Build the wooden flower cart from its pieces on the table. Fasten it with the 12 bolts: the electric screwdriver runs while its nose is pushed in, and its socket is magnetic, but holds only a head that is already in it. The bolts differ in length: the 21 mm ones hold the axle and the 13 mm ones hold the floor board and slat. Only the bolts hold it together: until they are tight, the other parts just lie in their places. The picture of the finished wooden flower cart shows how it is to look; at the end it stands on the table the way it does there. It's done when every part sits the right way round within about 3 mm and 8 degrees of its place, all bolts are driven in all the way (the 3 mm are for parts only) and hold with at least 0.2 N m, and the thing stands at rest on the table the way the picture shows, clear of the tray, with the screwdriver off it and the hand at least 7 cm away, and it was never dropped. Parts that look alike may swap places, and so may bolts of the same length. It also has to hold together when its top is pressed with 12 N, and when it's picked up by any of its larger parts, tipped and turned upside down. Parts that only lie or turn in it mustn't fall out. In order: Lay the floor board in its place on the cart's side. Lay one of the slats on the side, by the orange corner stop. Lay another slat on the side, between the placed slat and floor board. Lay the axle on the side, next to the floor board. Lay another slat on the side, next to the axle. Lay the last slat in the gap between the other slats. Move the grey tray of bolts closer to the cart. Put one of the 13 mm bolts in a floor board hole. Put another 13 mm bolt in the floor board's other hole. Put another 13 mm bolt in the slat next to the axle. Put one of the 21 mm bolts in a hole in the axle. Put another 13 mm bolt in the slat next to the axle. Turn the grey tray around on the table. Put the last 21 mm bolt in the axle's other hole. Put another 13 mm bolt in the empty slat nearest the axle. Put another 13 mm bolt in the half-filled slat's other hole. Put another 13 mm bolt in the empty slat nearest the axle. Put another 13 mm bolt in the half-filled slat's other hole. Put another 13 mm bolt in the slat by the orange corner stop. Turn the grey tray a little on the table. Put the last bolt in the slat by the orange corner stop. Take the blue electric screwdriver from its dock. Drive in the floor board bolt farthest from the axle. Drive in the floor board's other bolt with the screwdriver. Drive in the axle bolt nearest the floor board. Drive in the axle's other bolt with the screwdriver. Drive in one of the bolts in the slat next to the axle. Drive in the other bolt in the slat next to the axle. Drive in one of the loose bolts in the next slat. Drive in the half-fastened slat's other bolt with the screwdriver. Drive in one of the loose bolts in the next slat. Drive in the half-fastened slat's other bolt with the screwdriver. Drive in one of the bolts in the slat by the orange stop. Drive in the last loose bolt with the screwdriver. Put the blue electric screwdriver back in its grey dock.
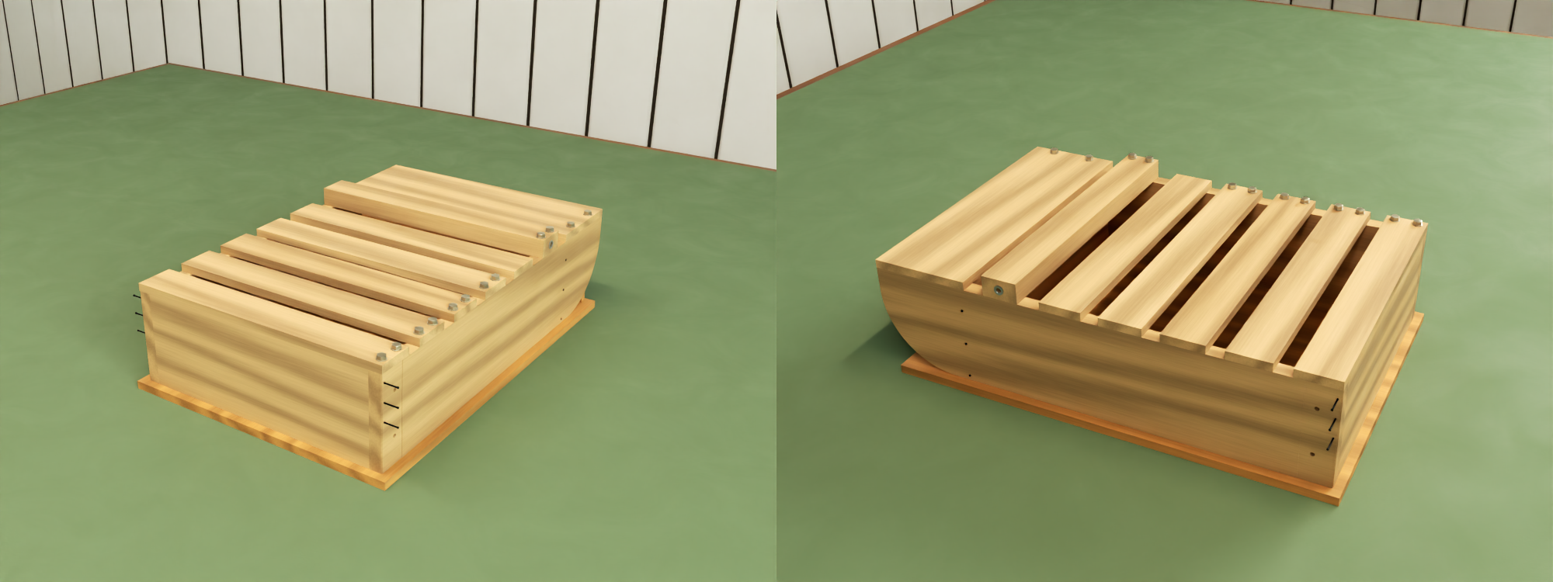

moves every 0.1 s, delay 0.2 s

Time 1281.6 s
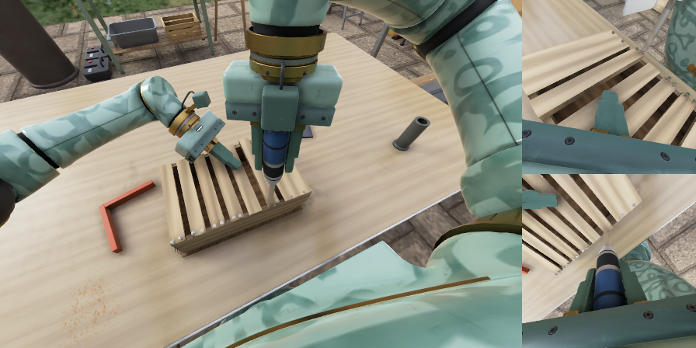C557 R505556291498598479600500491032e568525331 L487591316574557465457500410000e412549272 E476557

hold
hold
hold
hold
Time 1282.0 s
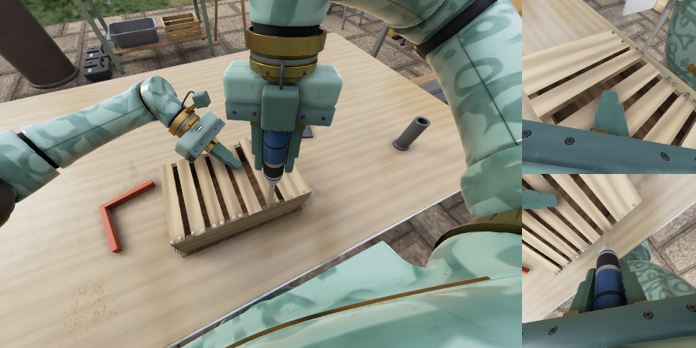C557 R505556291498598479600500491032e568525331 L487591316574557465457500410000e412549272 E476557

hold
R500502500
R500503500
hold
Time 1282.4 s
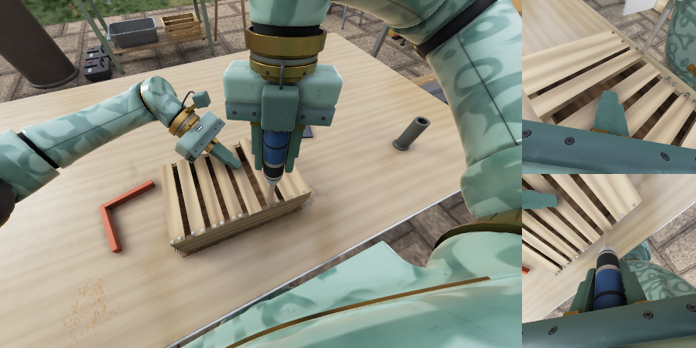C557 R505556291498598479600500491032e568525331 L487591316574557465457500410000e412549272 E476557

R500503500
R500503500
R500503500
hold
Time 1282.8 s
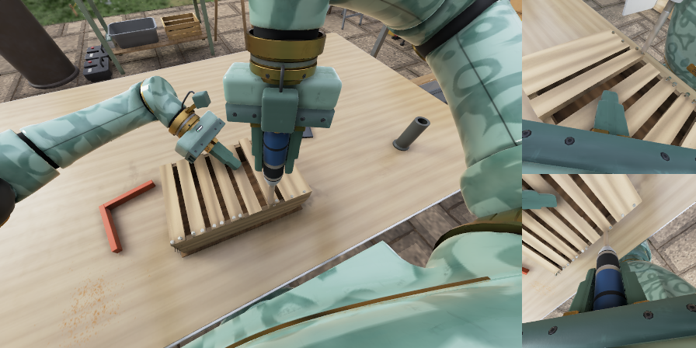C557 R505557291499598479600500491032e568526331 L487591316574557465457500410000e412549272 E476557

R500503501
hold
R500503500
R500504500
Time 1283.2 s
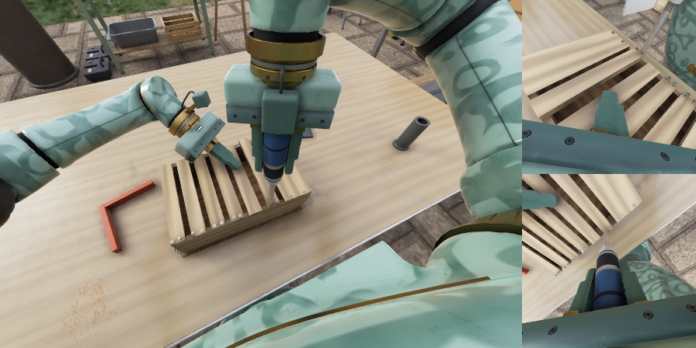C557 R506557291498598479600500491032e569526331 L487591316574557465457500410000e412549272 E476557

hold
hold
hold
R500504500
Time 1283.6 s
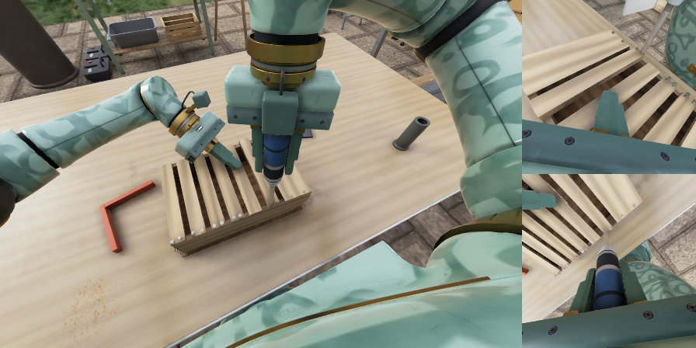C557 R506558291498598479600500491032e569526332 L487591316574557465457500410000e412549272 E476557

hold
hold
hold
hold
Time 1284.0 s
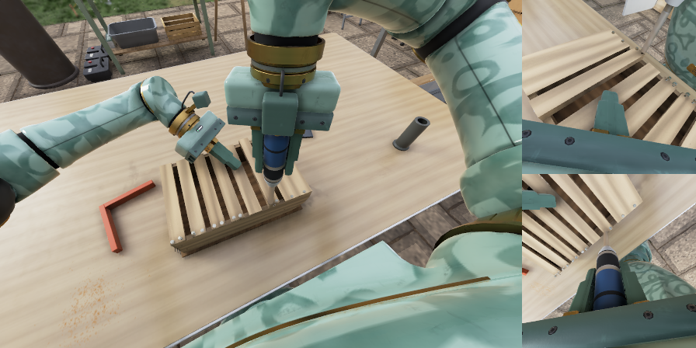C557 R506558291498598479600500491032e569527332 L487591316574557465457500410000e412549272 E476557

R500504500
hold
hold
hold
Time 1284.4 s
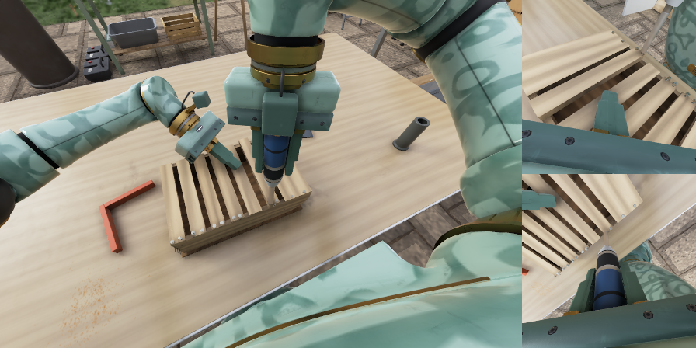C557 R506558291498598479600500491032e569527332 L487591316574557465457500410000e412549272 E476557

hold
R500504501
hold
hold
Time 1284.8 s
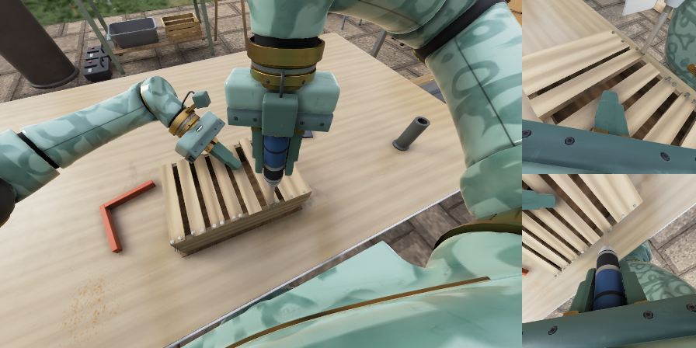C557 R506558291498598479600500491032e569527332 L487591316574557465457500410000e412549272 E476557

hold
hold
R500504500
hold
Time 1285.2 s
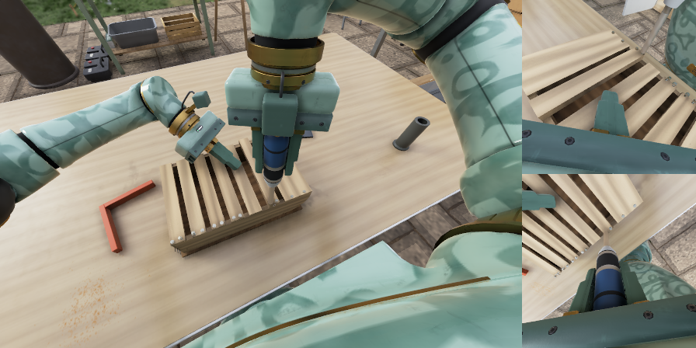C557 R506559291498598479600500491032e569527332 L487591316574557465457500410000e412549272 E476557

hold
hold
hold
hold
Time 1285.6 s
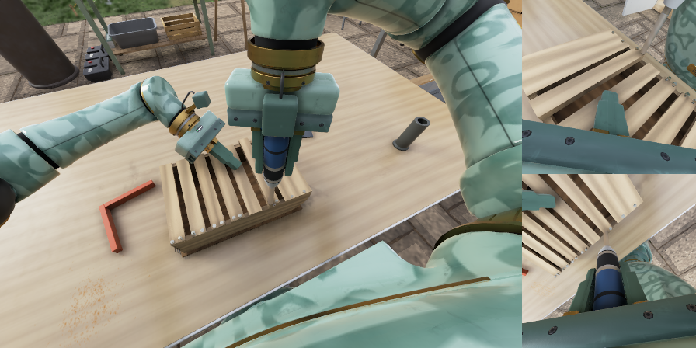C557 R506559291498598479600500491032e569527332 L487591316574557465457500410000e412549272 E476557

R500504500
hold
hold
hold
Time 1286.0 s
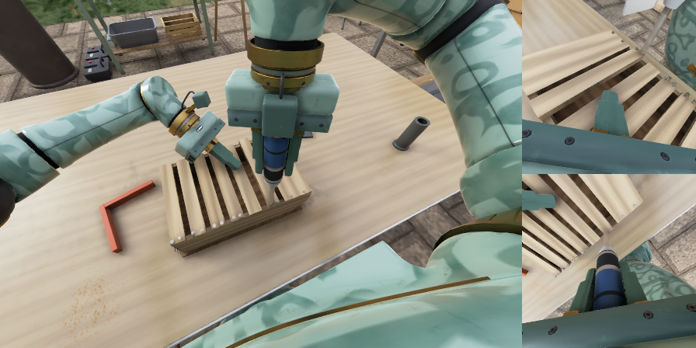C557 R506559291498598479600500491032e569527332 L487591316574557465457500410000e412549272 E476557

hold
hold
R500504500
hold
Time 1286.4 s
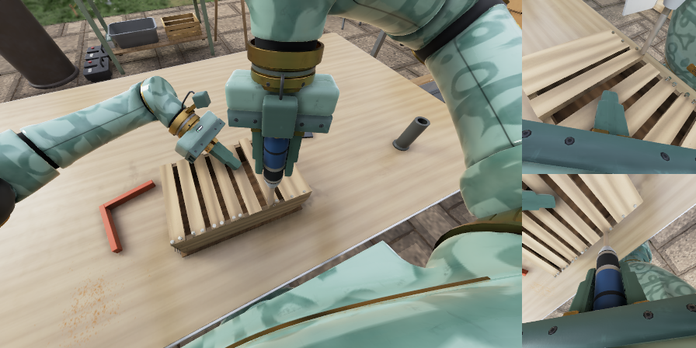C557 R506559291498598479600500491032e569527332 L487591316574557465457500410000e412549272 E476557

hold
hold
hold
hold
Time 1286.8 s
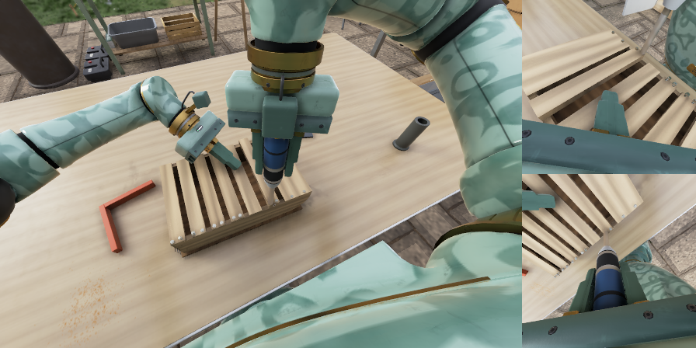C557 R506559291498598479600500491032e569527332 L487591316574557465457500410000e412549272 E476557

R500504500
hold
hold
hold
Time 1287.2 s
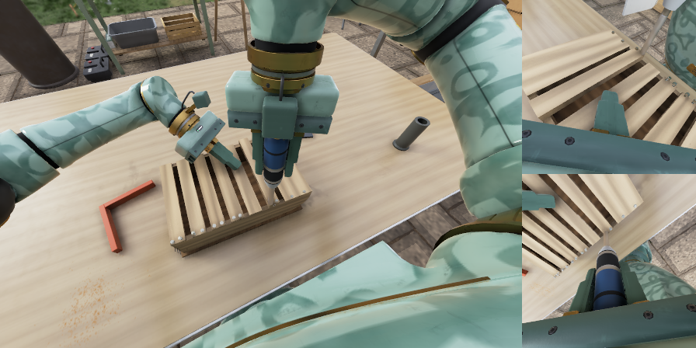C557 R506559291498598479600500491032e569527332 L487591316574557465457500410000e412549272 E476557

hold
hold
R500504500
hold
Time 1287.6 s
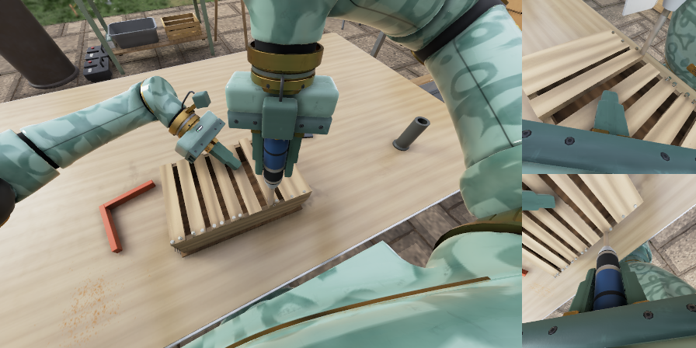C557 R506559291498598479600500491032e569527332 L487591316574557465457500410000e412549272 E476557

hold
hold
hold
hold
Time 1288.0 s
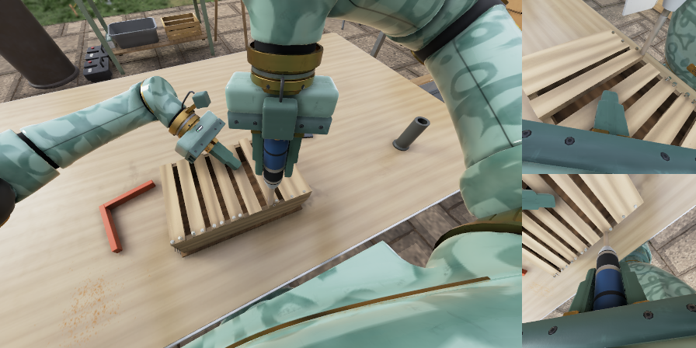C557 R506559291498598479600500491032e569527332 L487591316574557465457500410000e412549272 E476557

hold
hold
Re503497500
hold
hold
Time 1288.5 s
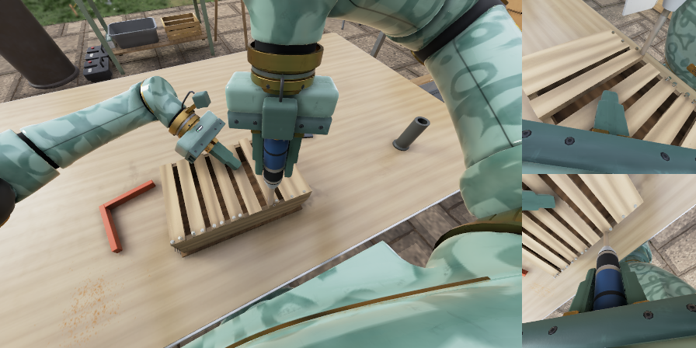C557 R506559291498598479600500491032e569527332 L487591316574557465457500410000e412549272 E476557

hold
hold
hold
hold
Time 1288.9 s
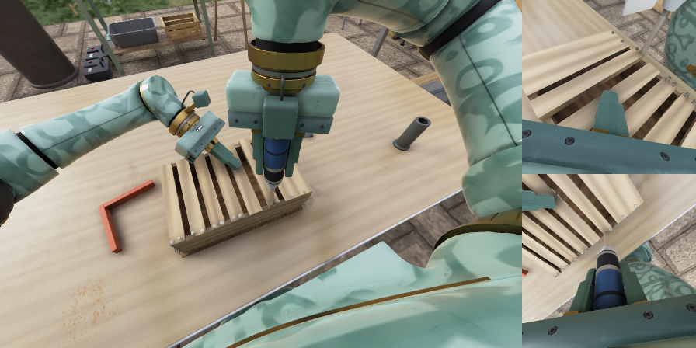C557 R506559291498598479600500491032e570526331 L487590315574557465457500410000e412549272 E476557

hold
hold
hold
hold
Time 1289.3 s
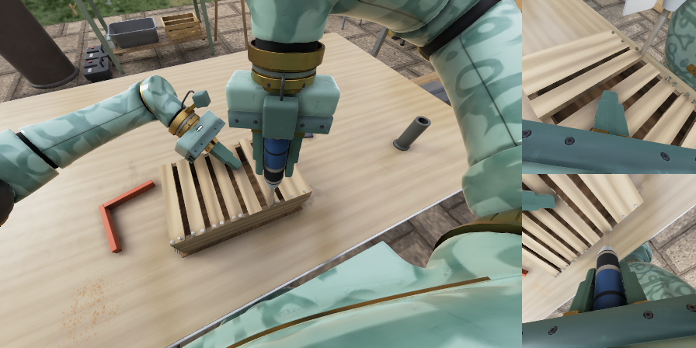C557 R506559291498598479600500491032e570526331 L487591316574557465457500410000e412549272 E476557

hold
hold
hold
hold
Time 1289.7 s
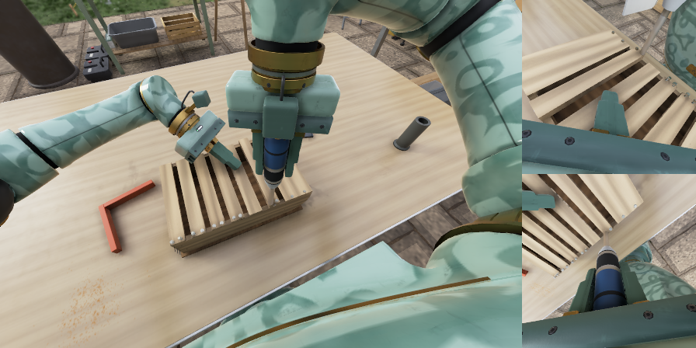C557 R506559291498598479600500491032e570526331 L487591316574557465457500410000e412549272 E476557

hold
hold
hold
hold
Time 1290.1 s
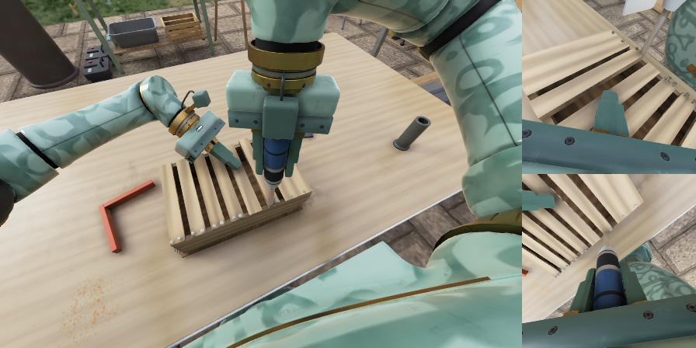C557 R506559291498598479600500491032e570526331 L487591316574557465457500410000e412549272 E476557

hold
hold
hold
hold
hold
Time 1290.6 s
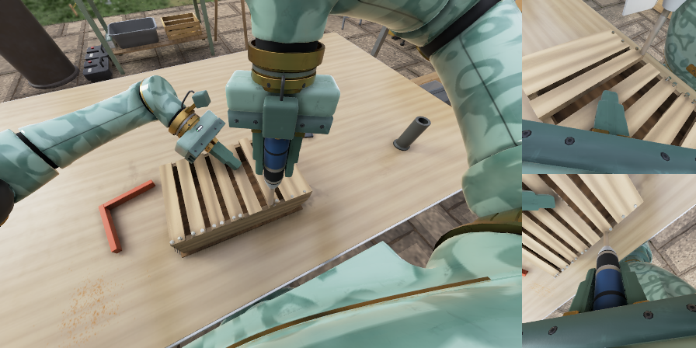C557 R506559291498598479600500491032e570526331 L487591316574557465457500410000e412549272 E476557

hold
hold
hold
hold
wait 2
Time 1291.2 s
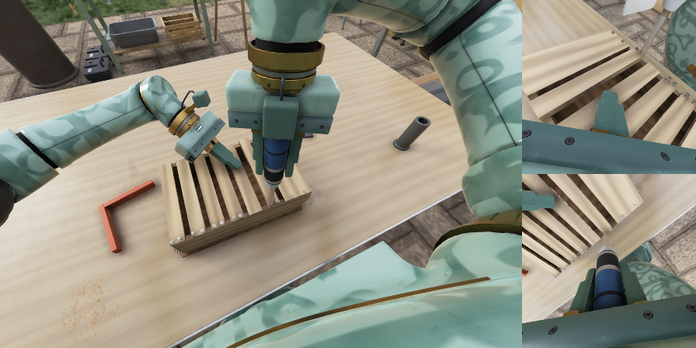C557 R506559291498598479600500491032e570526331 L487591316574557465457500410000e412549272 E476557

hold
hold
hold
hold
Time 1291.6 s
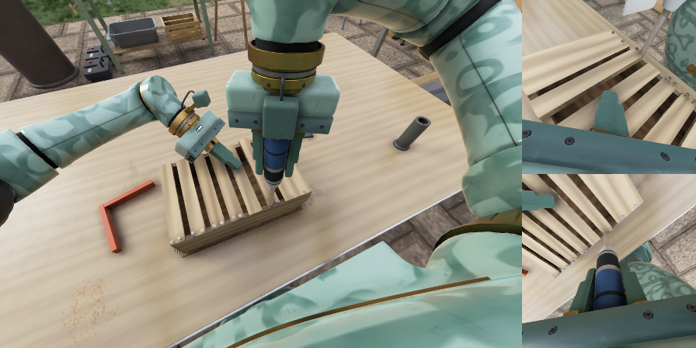C557 R506559291498598479600500491032e570526331 L487591316574557465457500410000e412549272 E476557

hold
hold
hold
hold
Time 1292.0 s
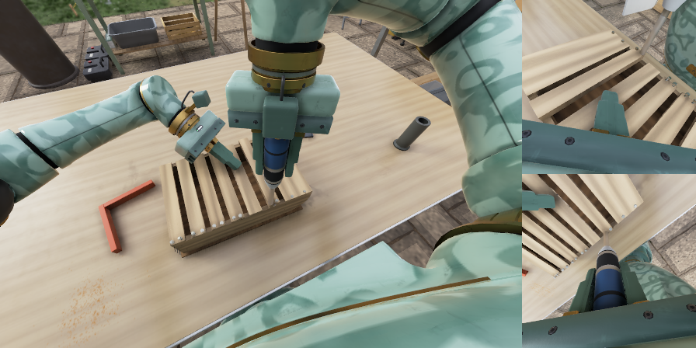C557 R506559291498598479600500491032e570526331 L487591316574557465457500410000e412549272 E476557

hold
hold
hold
hold
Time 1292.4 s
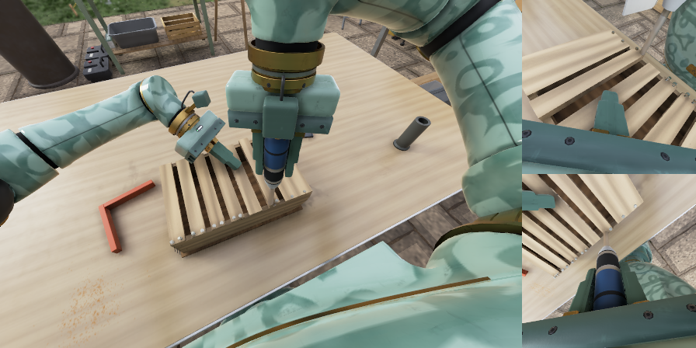C557 R506559291498598479600500491032e570526331 L487591316574557465457500410000e412549272 E476557

hold
hold
hold
hold
hold
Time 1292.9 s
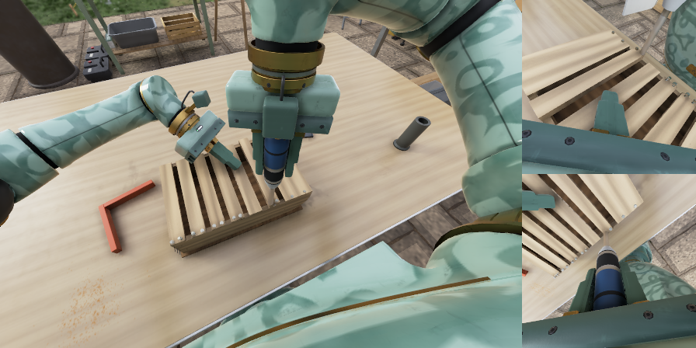C557 R506559291498598479600500491032e570526331 L487591316574557465457500410000e412549272 E476557

hold
hold
hold
hold
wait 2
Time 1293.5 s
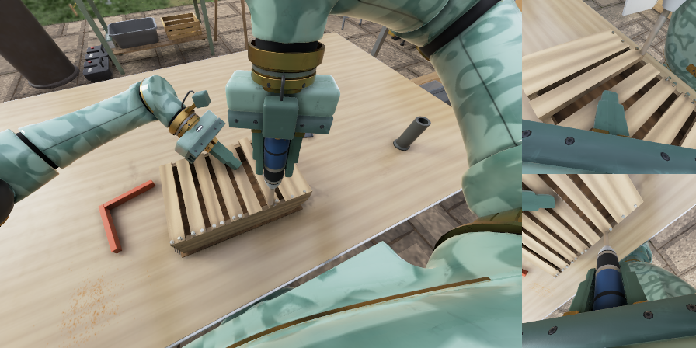C557 R506559291498598479600500491032e570526331 L487591316574557465457500410000e412549272 E476557

hold
hold
hold
hold
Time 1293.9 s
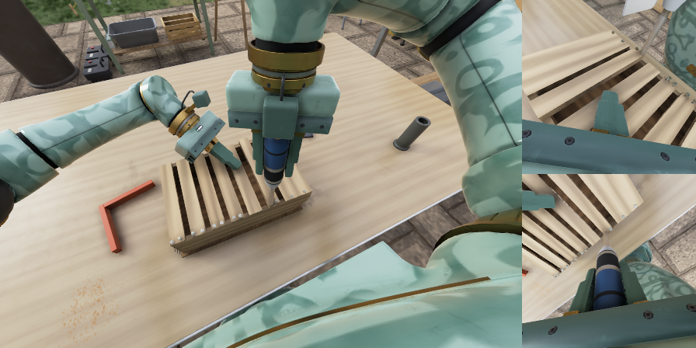C557 R506559291498598479600500491032e570526331 L487591316574557465457500410000e412549272 E476557

hold
hold
hold
hold
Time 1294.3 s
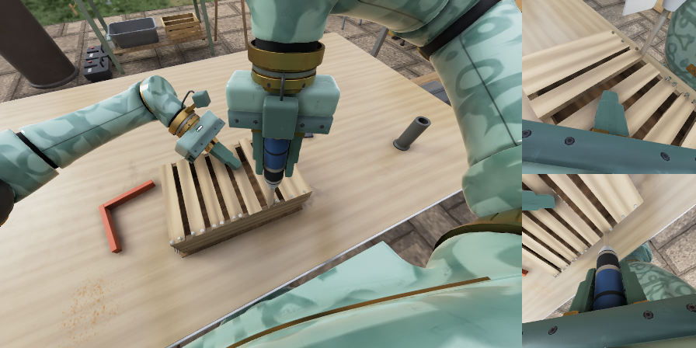C557 R506559291498598479600500491032e570526331 L487591316574557465457500410000e412549272 E476557

hold
hold
hold
hold
R499503500
